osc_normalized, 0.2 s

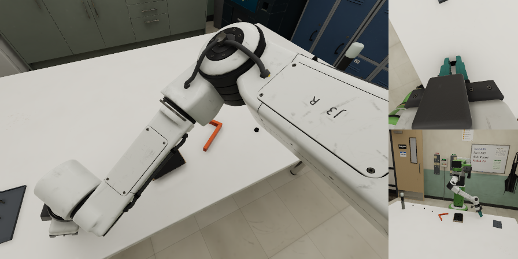R 724 418 26, 12 46 -88, 97 -25 0, 16. Base. Head -25 52. Camera 510 163 519, 56 -26 -79, -42 -91 0

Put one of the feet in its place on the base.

[0.007, 0.010, 0.002, -0.345, 0.087, -0.002, 0.80, 0.000, 0.000, 0.000, 0.000, 0.000]
